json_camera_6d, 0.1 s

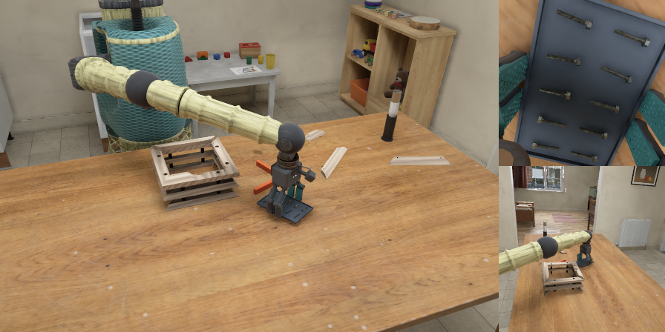R 109 118 1295, -1 84 54, -64 41 -65, 96. Base. Camera 816, 1 -84 -54
{"arm": {"position": [0.109, 0.118, 1.295], "rotation": [0.768, 0.354, -0.534, -0.640, 0.409, -0.650], "gripper": 0.096}, "base": [0.000, 0.000, 0.000]}

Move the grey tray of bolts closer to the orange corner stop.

{"arm": {"position": [0.108, 0.119, 1.296], "rotation": [0.768, 0.352, -0.535, -0.640, 0.408, -0.651], "gripper": 0.084}, "base": [0.000, 0.000, 0.000]}
